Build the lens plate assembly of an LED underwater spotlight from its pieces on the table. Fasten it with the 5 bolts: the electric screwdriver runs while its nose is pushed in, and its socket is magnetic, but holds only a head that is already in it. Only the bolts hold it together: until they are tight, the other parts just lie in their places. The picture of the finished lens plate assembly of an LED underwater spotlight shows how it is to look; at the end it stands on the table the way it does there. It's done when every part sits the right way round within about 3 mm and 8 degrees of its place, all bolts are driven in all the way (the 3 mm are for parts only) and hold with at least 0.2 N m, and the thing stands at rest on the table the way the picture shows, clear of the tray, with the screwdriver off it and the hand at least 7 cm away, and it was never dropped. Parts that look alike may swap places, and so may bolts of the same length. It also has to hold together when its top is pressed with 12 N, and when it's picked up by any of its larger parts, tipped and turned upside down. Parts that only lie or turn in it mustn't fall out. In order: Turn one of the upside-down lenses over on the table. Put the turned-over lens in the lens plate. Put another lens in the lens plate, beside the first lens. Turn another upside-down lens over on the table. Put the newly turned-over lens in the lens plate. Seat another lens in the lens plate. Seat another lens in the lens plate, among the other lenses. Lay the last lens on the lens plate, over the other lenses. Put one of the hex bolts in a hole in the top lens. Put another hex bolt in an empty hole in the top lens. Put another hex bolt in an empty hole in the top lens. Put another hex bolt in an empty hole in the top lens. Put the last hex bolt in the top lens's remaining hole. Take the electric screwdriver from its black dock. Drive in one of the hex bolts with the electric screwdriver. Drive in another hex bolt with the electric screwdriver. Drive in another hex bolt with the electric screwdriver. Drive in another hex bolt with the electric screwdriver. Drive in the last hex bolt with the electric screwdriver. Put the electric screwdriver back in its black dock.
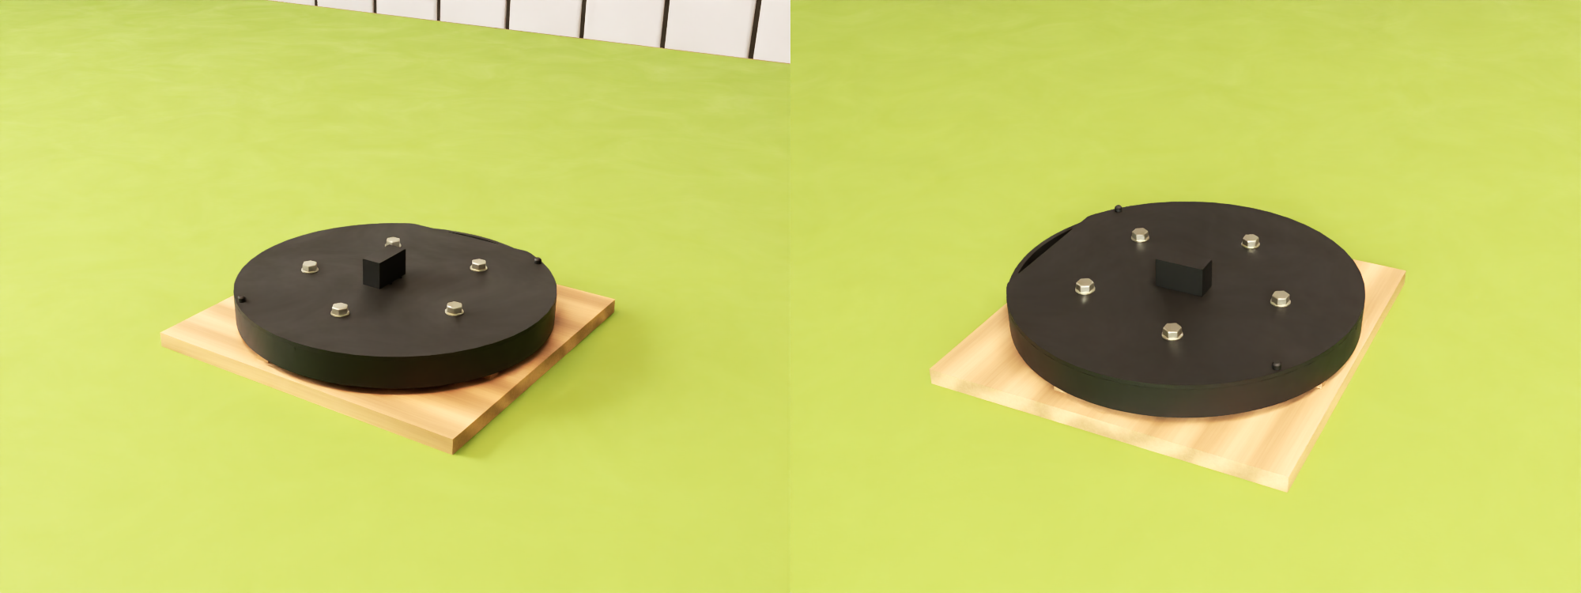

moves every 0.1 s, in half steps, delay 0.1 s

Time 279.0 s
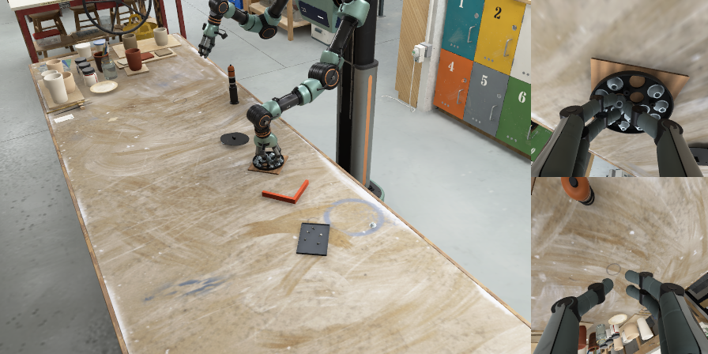C535 R414712819463593493463478409016t500483646i512516647m488516647e487699868 L488768668513596527403507521004t500513646i512489647m488495646e543696698

L502502501
L502502501
L502502501
hold
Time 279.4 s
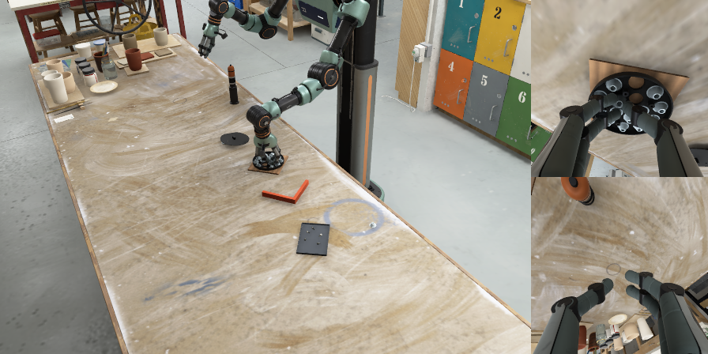C535 R414712819463593493463478409016t500483646i512516647m488516647e487699868 L488768668513596527403507521004t500513646i512489647m488495646e543695698

L502500501
L502502501
hold
hold
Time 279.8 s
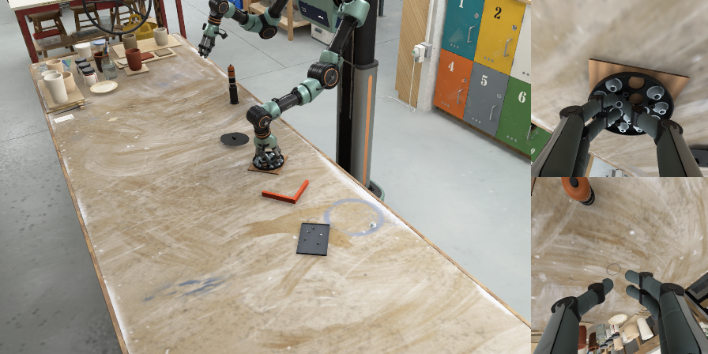C535 R414712820463593493463478409016t500483646i512516647m488516647e487699868 L488769668513596526403507521004t500512645i512489647m488495646e542695698

L502502501
Lt500499499i500503499m500498500
Lt500502499i500499499m500493500
Lt500504500i500496499m500490500
Lt500505501i500495500m500491501
Lt500504501
